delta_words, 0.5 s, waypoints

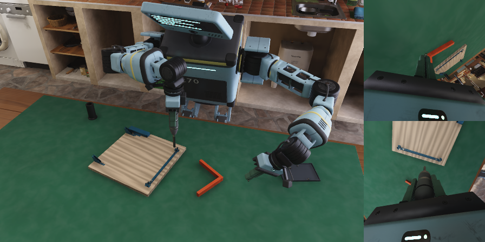R -41 636 846, -4 100 1, 1 -1 100, 35. L 242 814 724, -59 79 17, -80 -56 -20, 2. Base. Camera 889, -1 60 80, 100 1 0

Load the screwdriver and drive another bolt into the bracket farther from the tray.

R up 1 close 10 L left 80 up 3 away 39 tipnear 24 cw 28 tipleft 21 close 2
